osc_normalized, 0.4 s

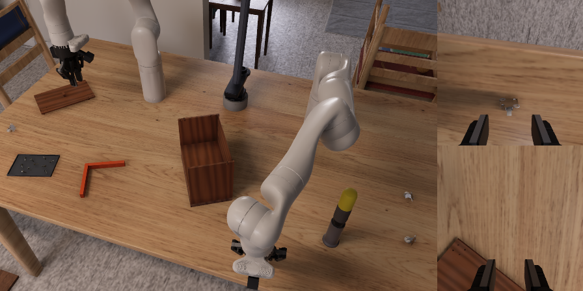R 262 -521 184, 0 1 -100, 100 3 0, 28. L 664 262 78, -31 3 -95, 10 -99 -7, 41. Camera 1150 309 967, -67 -22 -71, -32 95 1

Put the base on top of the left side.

[-0.211, -0.422, -0.229, 0.002, -0.004, -0.501, 0.35, 0.004, 0.003, -0.030, -0.001, 0.008, -0.001, 0.05]
